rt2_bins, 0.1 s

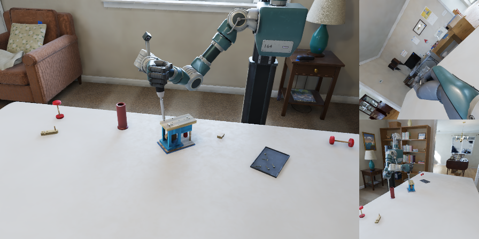R 557 -381 309, 35 94 2, 94 -35 4, 0, tips 35 65 102, 20 41 65, 5 39 66, -9 33 65, -22 31 65. Base. Camera 1442 -235 662, -85 -12 -51, -15 99 1

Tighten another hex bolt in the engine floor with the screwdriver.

0 129 130 127 125 129 128 255 128 128 128 128 128 128 128 128 128 128 128 128 128 128 128 128 128 128
